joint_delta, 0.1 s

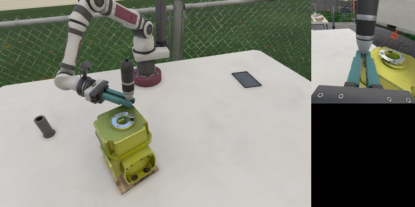R joints 47 51 93 38 110 -1, 434 -124 207, 54 83 -15, 84 -55 0, 10. Camera 866 -125 561, -74 15 -65, 22 97 -4

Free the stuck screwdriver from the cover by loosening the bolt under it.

R491528442443555497491
